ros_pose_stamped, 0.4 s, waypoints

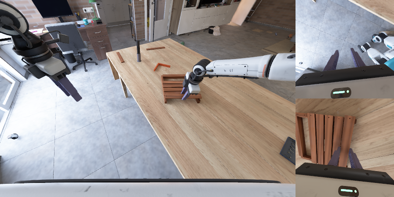R 597 -247 61, 21 0 -98, -98 0 -21, 35. L 426 316 257, 0 0 -100, -49 -87 0, 50. Base. Head 0 50. Camera 147 0 568, 64 0 -77, 0 -100 0
right_pose: {position: {x: 0.5974, y: -0.2473, z: 0.0608}, orientation: {x: -0.705, y: 0.702, z: -0.074, w: 0.076}}
right_gripper: {position: 0.0349}
left_pose: {position: {x: 0.4258, y: 0.3155, z: 0.2575}, orientation: {x: -0.968, y: 0.252, z: -0.001, w: 0.001}}
left_gripper: {position: 0.0501}
base: {forward: 0.0000, left: 0.0000, turn_left: 0.000}
head: {pan: -0.001, tilt: 0.873}

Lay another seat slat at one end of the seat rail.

right_pose: {position: {x: 0.5968, y: -0.2476, z: 0.0584}, orientation: {x: -0.706, y: 0.700, z: -0.074, w: 0.077}}
right_gripper: {position: 0.0249}
left_pose: {position: {x: 0.4255, y: 0.3153, z: 0.2574}, orientation: {x: -0.968, y: 0.252, z: -0.001, w: 0.000}}
